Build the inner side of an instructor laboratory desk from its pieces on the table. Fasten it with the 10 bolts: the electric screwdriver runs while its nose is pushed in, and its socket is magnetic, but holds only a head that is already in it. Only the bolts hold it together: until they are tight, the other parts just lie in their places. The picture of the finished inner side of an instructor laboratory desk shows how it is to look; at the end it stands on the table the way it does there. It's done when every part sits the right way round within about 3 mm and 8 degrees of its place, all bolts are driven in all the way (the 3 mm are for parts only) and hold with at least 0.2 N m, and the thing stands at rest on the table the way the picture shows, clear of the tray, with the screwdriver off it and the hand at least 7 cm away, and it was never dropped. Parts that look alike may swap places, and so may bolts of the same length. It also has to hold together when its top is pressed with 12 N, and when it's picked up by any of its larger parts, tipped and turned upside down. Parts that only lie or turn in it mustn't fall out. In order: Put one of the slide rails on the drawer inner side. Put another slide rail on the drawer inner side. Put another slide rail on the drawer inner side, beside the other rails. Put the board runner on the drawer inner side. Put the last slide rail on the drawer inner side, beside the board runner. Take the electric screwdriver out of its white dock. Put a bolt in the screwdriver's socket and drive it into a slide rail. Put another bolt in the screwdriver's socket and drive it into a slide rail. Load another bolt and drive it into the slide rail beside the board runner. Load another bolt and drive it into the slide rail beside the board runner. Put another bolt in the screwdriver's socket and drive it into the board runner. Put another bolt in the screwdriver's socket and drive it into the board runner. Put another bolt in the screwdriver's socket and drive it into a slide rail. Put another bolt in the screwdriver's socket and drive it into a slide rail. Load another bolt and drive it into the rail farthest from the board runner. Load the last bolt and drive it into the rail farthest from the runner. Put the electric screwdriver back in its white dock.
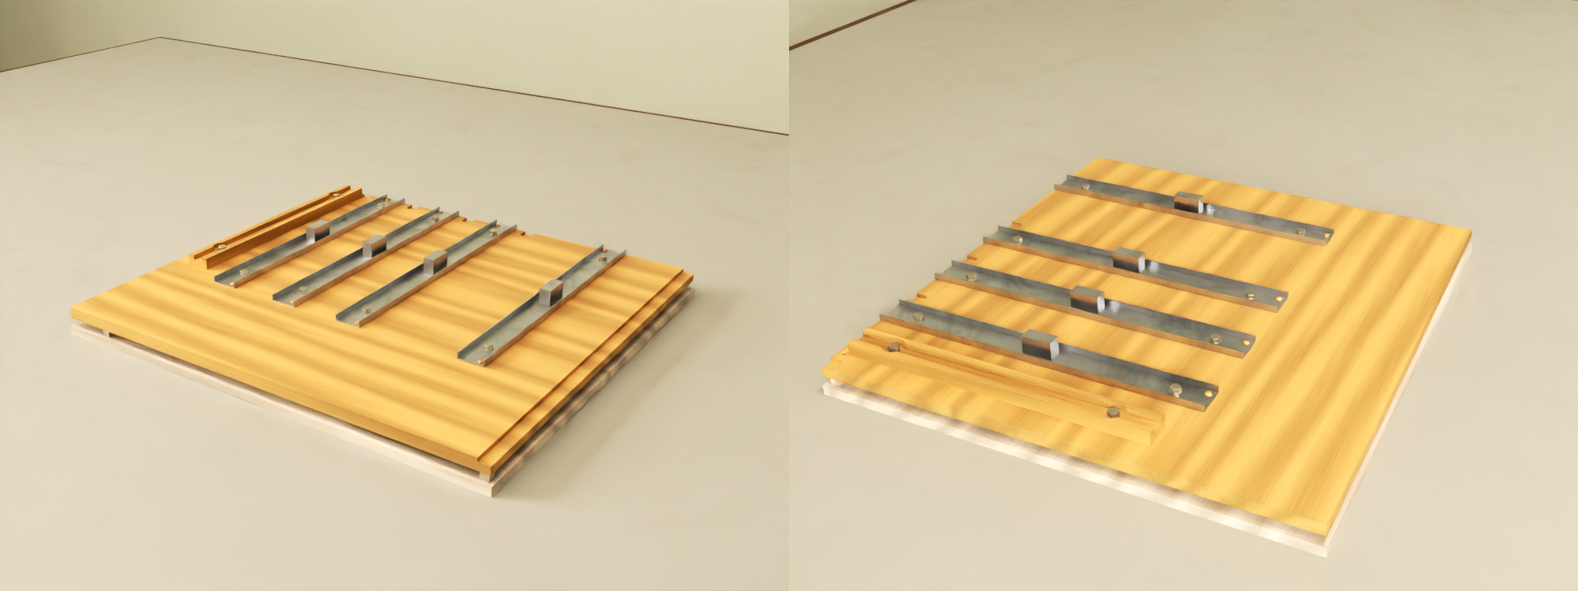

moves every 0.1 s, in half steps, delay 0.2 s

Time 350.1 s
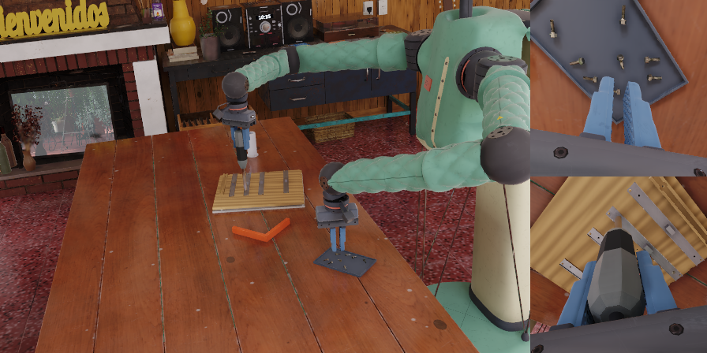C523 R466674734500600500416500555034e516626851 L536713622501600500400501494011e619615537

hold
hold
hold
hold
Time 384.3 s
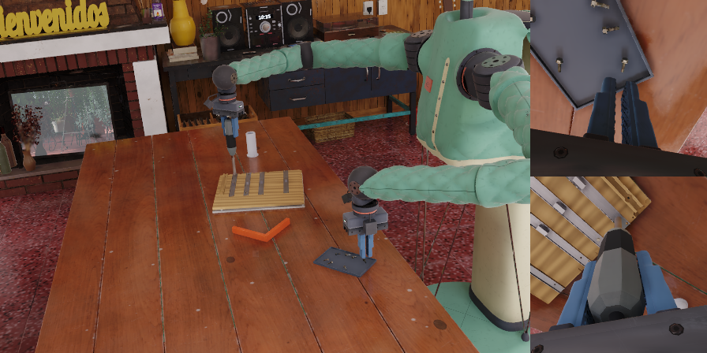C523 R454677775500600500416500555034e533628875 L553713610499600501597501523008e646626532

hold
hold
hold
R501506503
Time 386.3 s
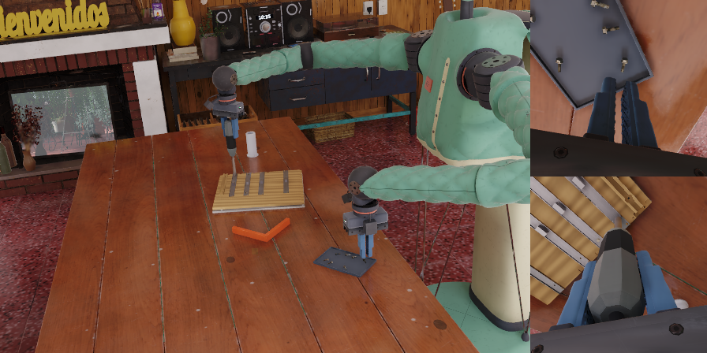C523 R454678775500600500416500555034e533629874 L553713610499600501597501523008e646626532

hold
R502506501
hold
hold
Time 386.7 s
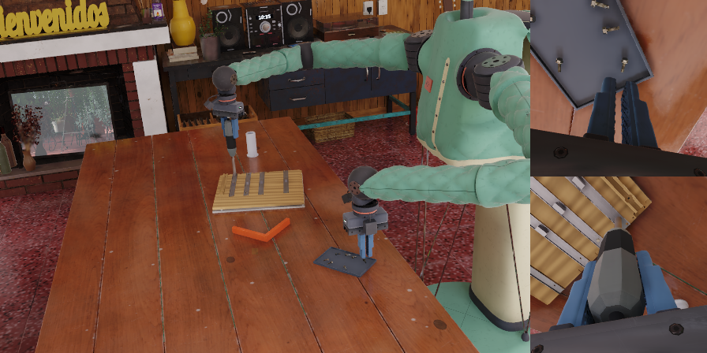C523 R454678775500600500416500555034e533629874 L553713610499600501597501523008e646626532

R503506503
hold
hold
R502506501
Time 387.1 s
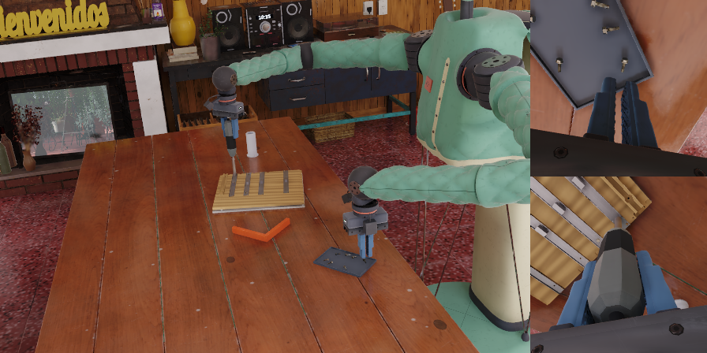C523 R454678775500600500416500555034e533629874 L553713610499600501597501523008e646626532

hold
hold
hold
hold
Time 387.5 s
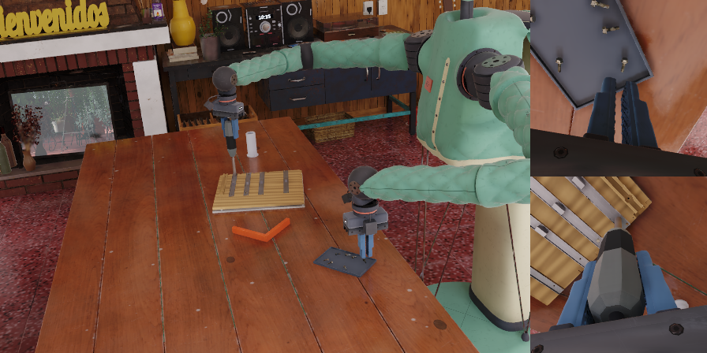C523 R454678775500600500416500555034e533629874 L553713610499600501597501523008e646626532

R501506503
hold
hold
hold
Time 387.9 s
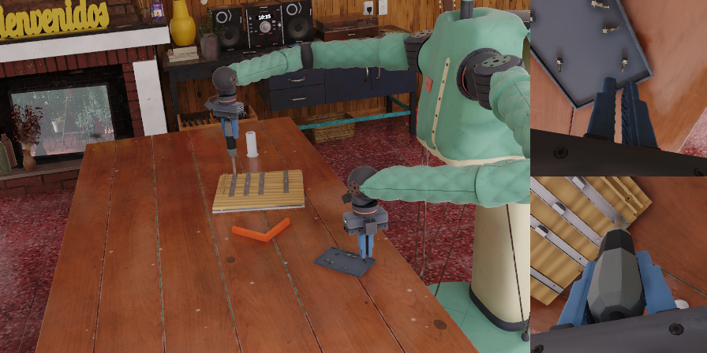C523 R454678775500600500416500554034e533629874 L553713610499600501597501523008e646626532

L501498503500498500505
L502502507
L501506511500496500500
L500510513500492500497
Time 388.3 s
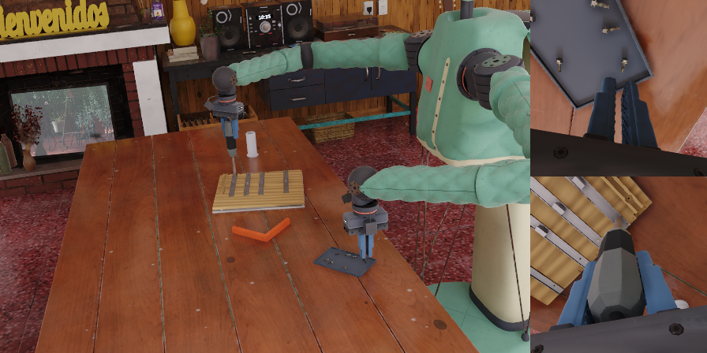C523 R454678775500600500416500555034e533629874 L553713611499600501597501523011e646626532

L499516515500492500500
L501516511
R504506501 L501512504
L502508501
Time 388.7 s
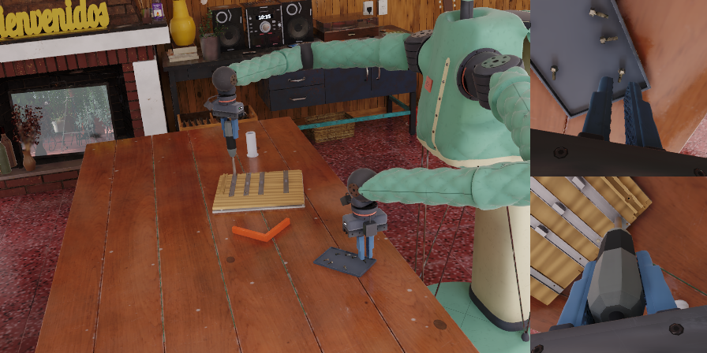C523 R454678775500600500416500555034e533629874 L553716613499600501596500528012e644628532

L504508501
R501506503 L502506501
L501502503
L501500503
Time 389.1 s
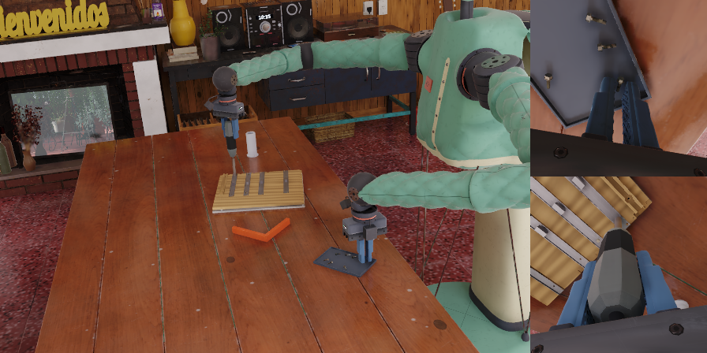C523 R454678775500600500416500555034e533629874 L553719613499600501596500528009e643629532

hold
L500498500500500500497
hold
hold
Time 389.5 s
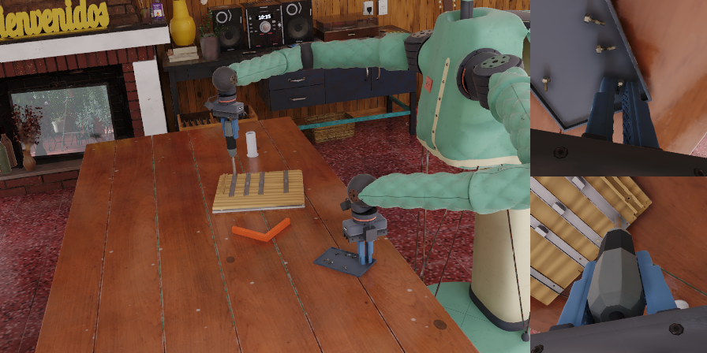C523 R454678775500600500416500555034e533629874 L553720613499600501596500528009e643629533

hold
hold
L501496503500500500497
L501496503500500500505
hold
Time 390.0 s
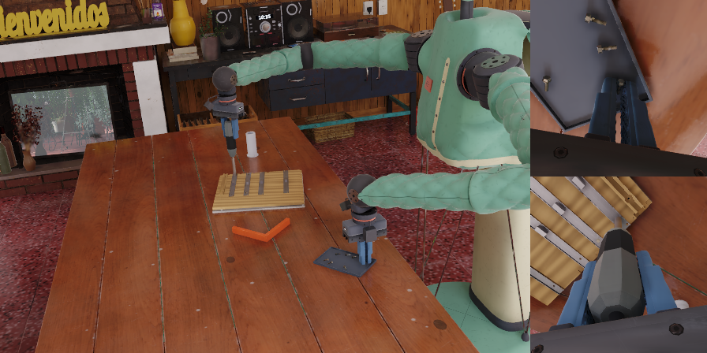C523 R454678775500600500416500555034e533629874 L553720613499600501596500528006e643629533

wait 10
L499498502
L497498503
L496496505
L495496507
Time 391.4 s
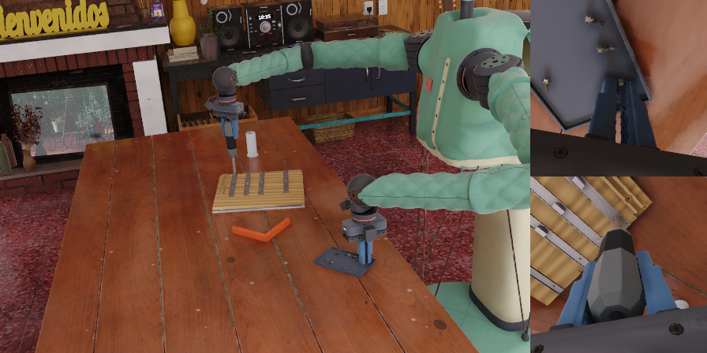C523 R454678775500600500416500555034e533629874 L552720613500600501596500528006e643629533

hold
L501498503500500500514
L501498503500500500505
hold
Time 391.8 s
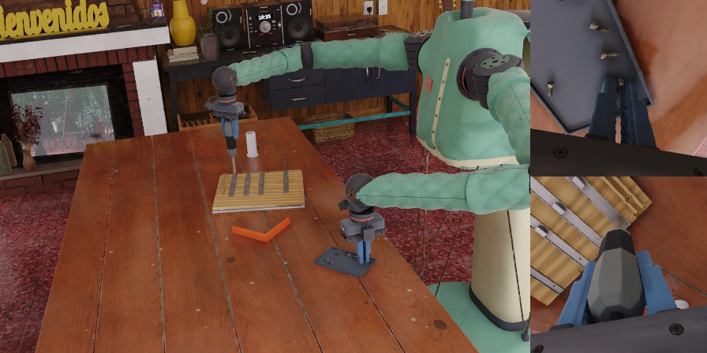C523 R454678775500600500416500555034e533629874 L551720614500600501596500528006e641629533

hold
hold
hold
hold
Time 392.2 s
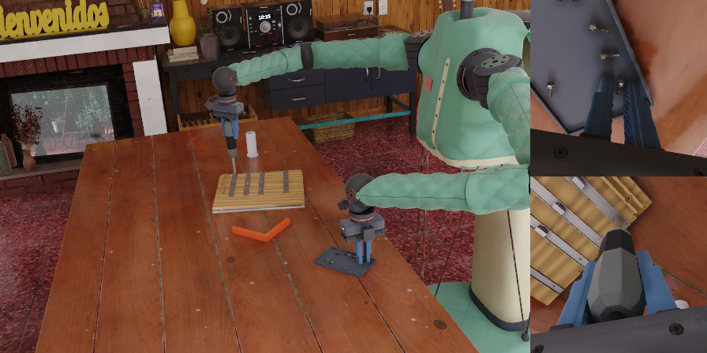C523 R454678775500600500416500555034e533629874 L551720614500600501596500528011e641629533

hold
L502498501
L503498497
L504498495
L504498495
L501498496
hold
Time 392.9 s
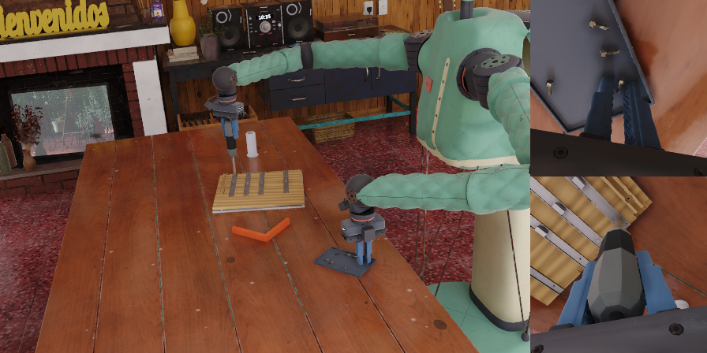C523 R454678775500600500416500555034e533629874 L552720613500600501596500528011e642629533

hold
L502498501500500500489
hold
hold
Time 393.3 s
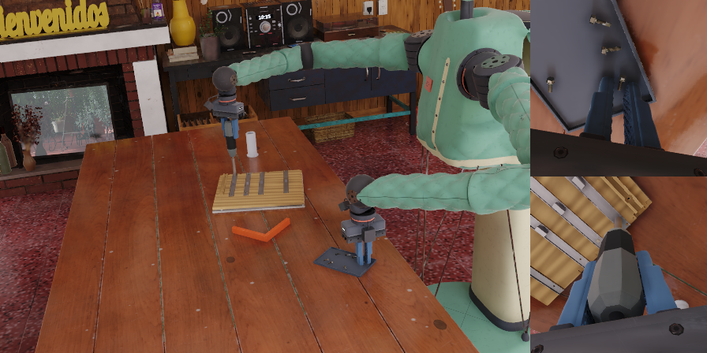C523 R454678775500600500416500555034e533629874 L552720613500600501596500528011e642629533

hold
hold
hold
hold
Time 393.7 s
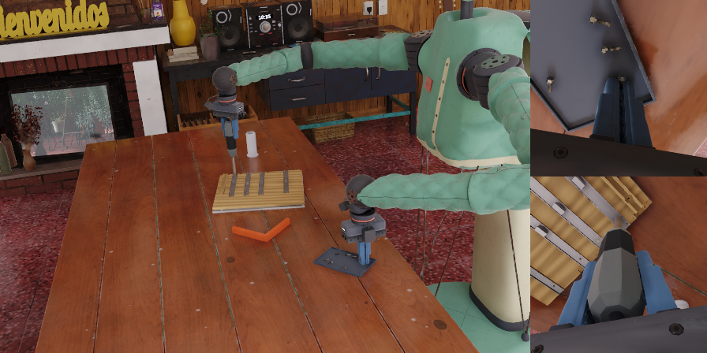C523 R454678775500600500416500555034e533629874 L552720613500600501596500528002e642629533

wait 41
R502504501
R502498501 L502494501
R501488503 L502488501
R503476503 L502478501
R504468501 L501468503
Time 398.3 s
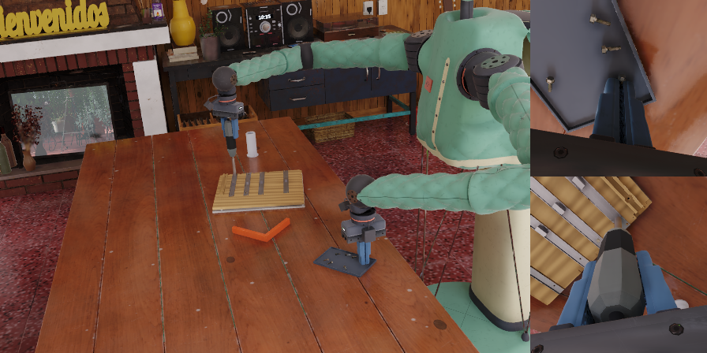C523 R454678775500600500416500555034e533629874 L552720613500600501596500528002e643629533

R504460501 L501458509506500502500
R504466499 L499454521516502501500
R506472494 L491454537534506501500
R514474484 L484454558550510502500
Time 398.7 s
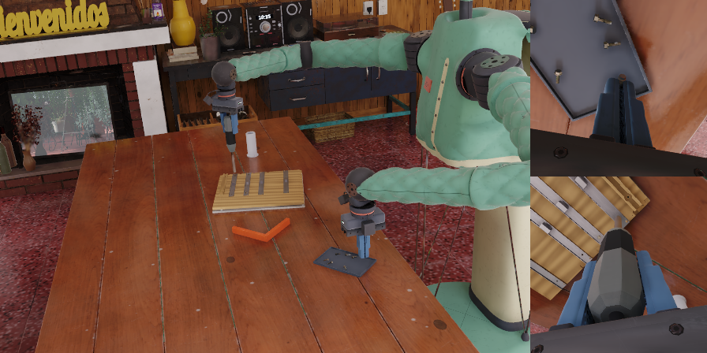C523 R454673775500600500416500555034e533627875 L552714614499600503596500528002e644627532

R526476469 L481452578566512506500
R537476454e480494478 L479450592580512509500
R547474438 L478448594583512510500e495514502
R555474428 L477446590585510512500
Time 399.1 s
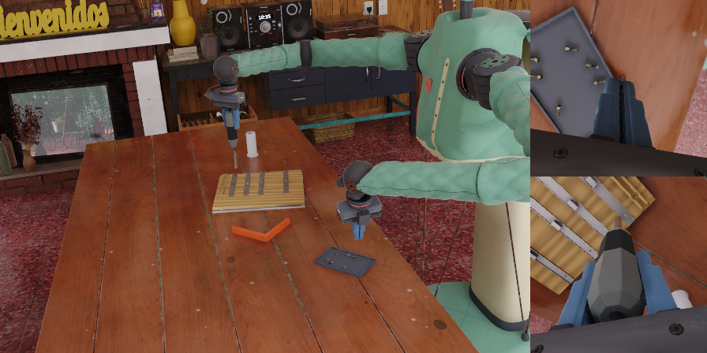C523 R457668772500600500416500555034e532626873 L549704625499593536598493520002e648626532

R558472425 L476444589584508514500
R558478429 L478450583580506515500
R559472427 L480450571571506514500e463558510
R559474427 L484460552557502511500
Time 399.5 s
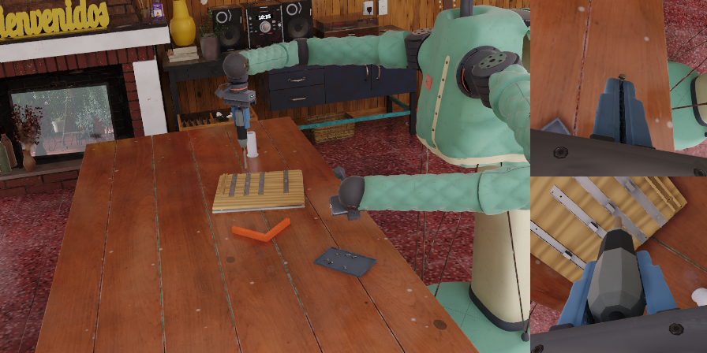C523 R468664757500600500416500555034e527623868 L544694645497556583599493508002e647630532

R560472424 L490470535537500509500
R561470422e463494443 L497484520520500505500
R562474424 L501492511
R562474424
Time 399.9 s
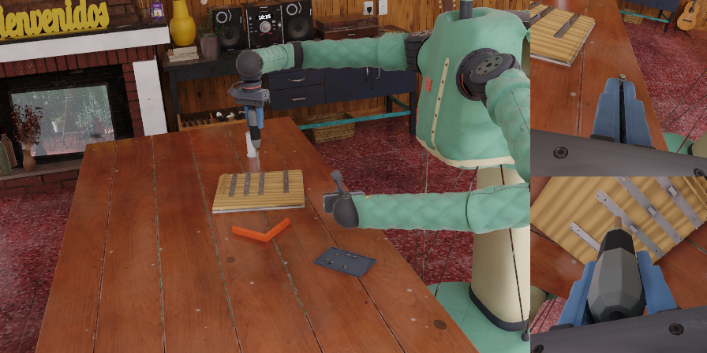C523 R480659740500600500416500555034e520623859 L540685656496518598600499504002e643640534

R562474424
R560472425e465490431
R561472428
R564472425
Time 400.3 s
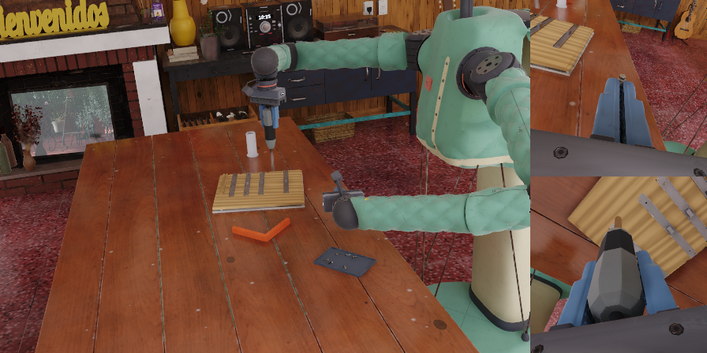C523 R494654723500600500416500555034e513622846 L539685657497514599600500504002e642641535

R562474424e469466424
R560474425e473444425 Le489512501
R560472425
R559476427e478482416
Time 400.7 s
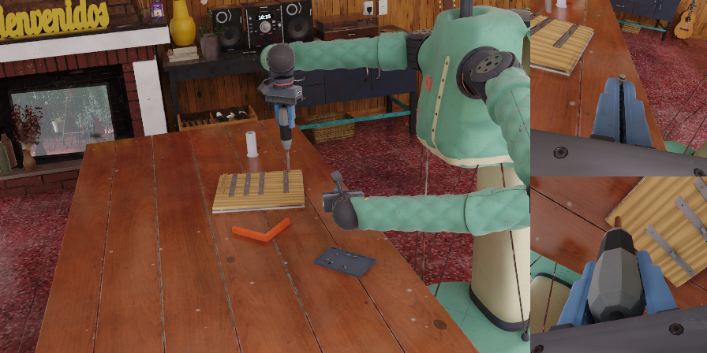C523 R506649707500600500416500555034e506617830 L539685657497514599600500503002e642640535

R557470427 Le489504501
R559474427
R562472424
R562478426 L503500503500500500500
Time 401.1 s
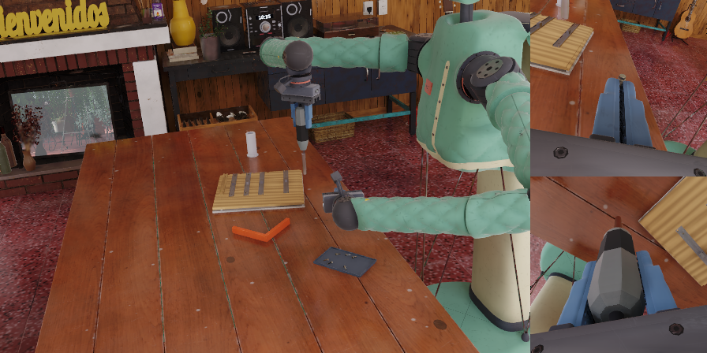C523 R519644690500600500416500555034e501609813 L540685657497514599600499503002e642642534

R560474424 L501498503
R558476425
R551484433
R542490440
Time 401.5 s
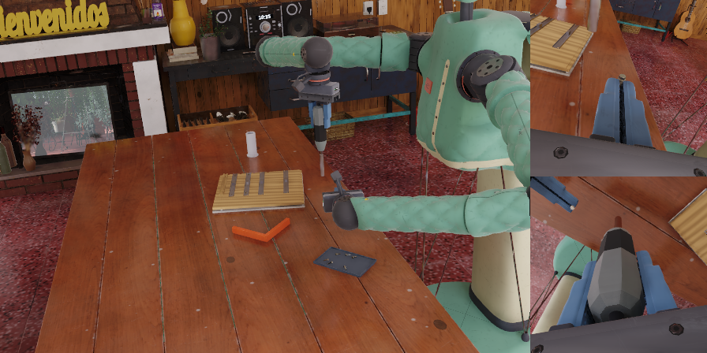C523 R532640673500600500416500555034e499604792 L539685657497514599600500503002e642641534

R530496455
R519500469
R510500484
R506500496
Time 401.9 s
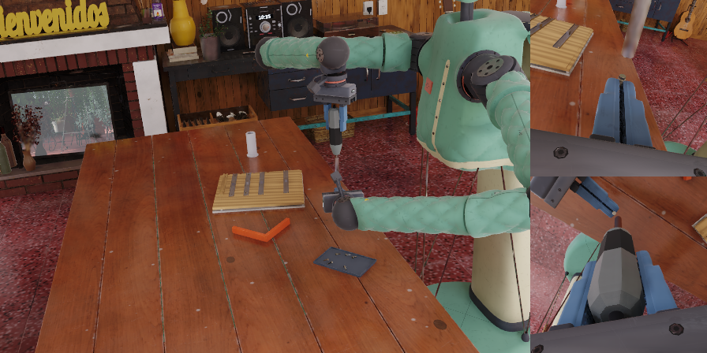C523 R541638659500600500416500555034e499602776 L539685657497514599600500503002e641641534

hold
hold
hold
hold
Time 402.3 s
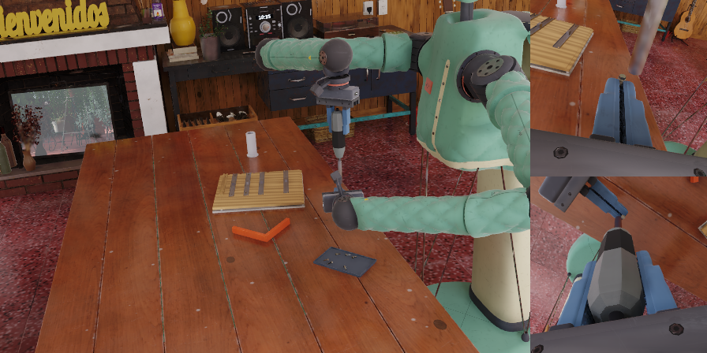C523 R542639656500600500416500555034e499603773 L539685657497514599600500503002e641641534

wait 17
R501498504
R495502507
R493506508
R495508509
R498508506 L501496503
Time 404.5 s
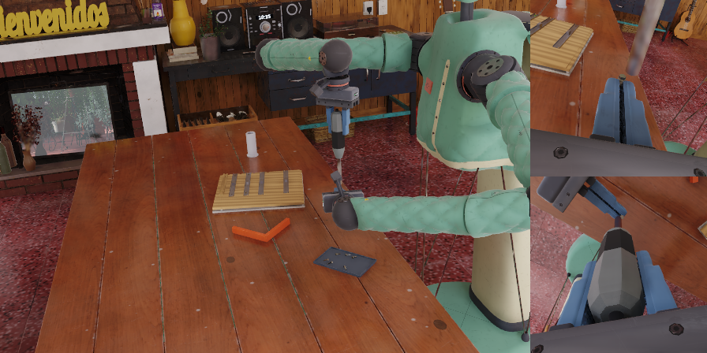C523 R541640657500600500416500555034e499603774 L539685657497514599600500503002e642641534

R501506503
R501506503
R502508501
hold
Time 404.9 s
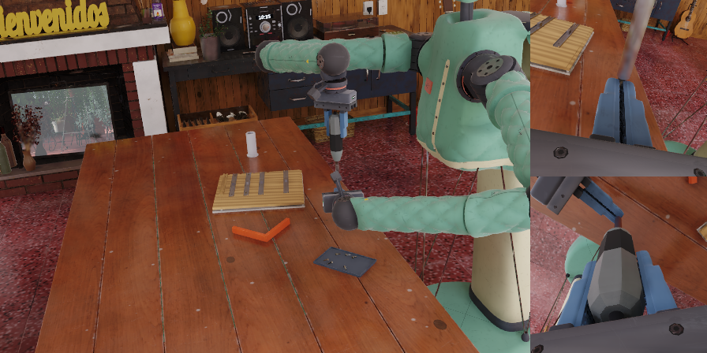C523 R540642658500600500416500555034e499605775 L539685657497515599600500504002e642641534

hold
R503498503
R503496503
R503494503
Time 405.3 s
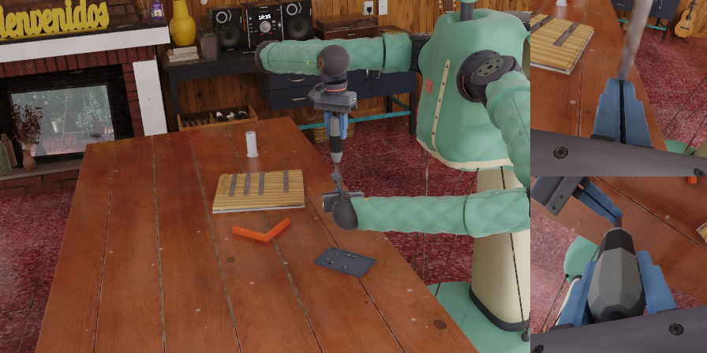C523 R540643657500600501416499555034e499605775 L539685657497515599600500503002e641641534

hold
hold
hold
hold
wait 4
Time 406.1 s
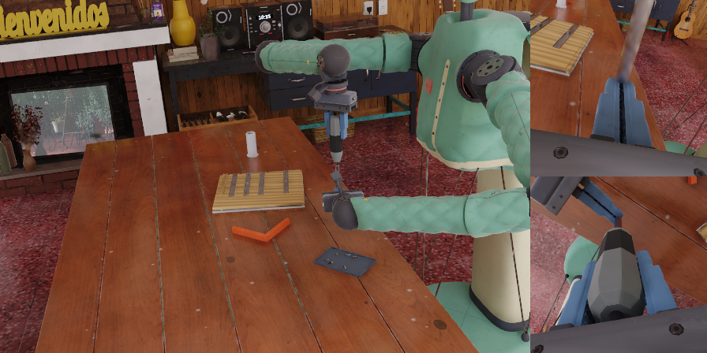C523 R540643658500600500416500555034e499605775 L539685657497514599600500503002e642641534

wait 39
L501498503500500500514
hold
hold
hold
R501492503 L502496501
R501490503 L503496499
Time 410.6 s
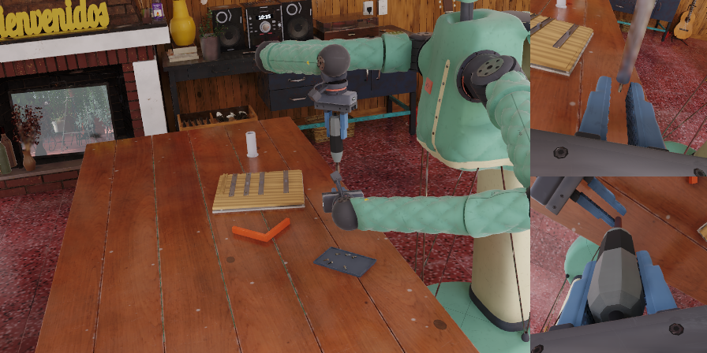C523 R540643658500600500416500555034e499605775 L539685657497514599600500503016e641641534

R501488504 L503496492
R497484508 L502500482496498494500
R488482515 L502504471487496487500
R473486529 L500516464473492474500
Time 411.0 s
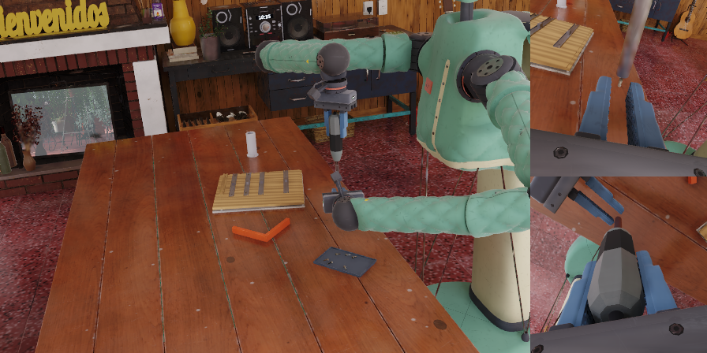C523 R540642658500600500416500555034e499605775 L539685656497514599600499504016e642641534

R460494541 L500528464461488461500
R449504548e498510554 L498534468452482454500
R444510551 L498538470447476452500
R444514552 L498540468447470452500
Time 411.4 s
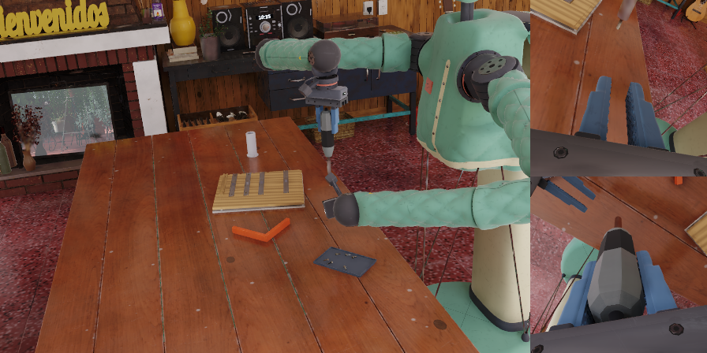C523 R533641664500600500416500555034e499605782 L539690648495536593597478513016e645635533

R444514552 L500540468447466456500
R444514552 L501538466447462458496e463476502
R446512553e504516554 L499536466445458462500
R445514555 L499536466446454466500e451486508
